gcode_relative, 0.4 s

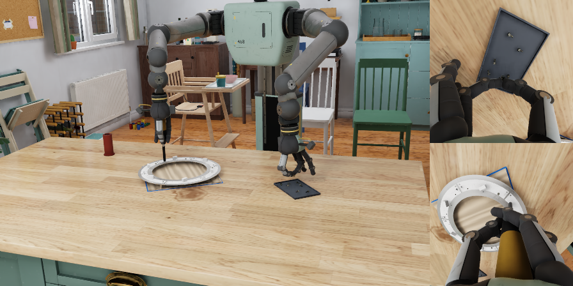R 650 -104 116, 6 5 -100, -86 -50 -7, 21, tips 0 -3 143, 23 -8 140, 0 36 147, -23 -9 141. L 584 419 40, 2 9 -100, 96 -28 -1, 0, tips 0 9 129, 23 -78 145, 0 -5 131, -23 -84 143. Base. Camera 1987 1095 622, -78 -56 -28, -57 82 -4

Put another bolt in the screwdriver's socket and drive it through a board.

T1 G91 G1 X-7.7 Y5.7 Z19.5 A1.5 B-0.2 C1.5 S6.2
T2 G91 G1 X-12.6 Y-50.7 Z12.8 A-8.0 B7.2 C30.6 S0.0
